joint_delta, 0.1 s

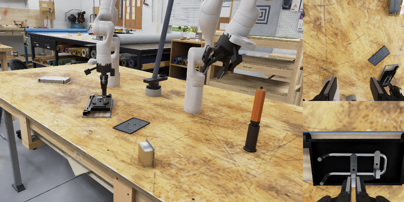R joints 49 35 6 103 -5 42 -82, 378 -9 850, 0 0 -100, -67 -74 0, 7. L joints -46 21 11 92 -17 90 8, 320 556 1040, 0 -43 -90, 80 -54 26, 58. Camera 1137 976 1203, -72 -62 -31, -67 74 5

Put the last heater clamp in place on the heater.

R499500500500500500500493 L476492487484534489626505
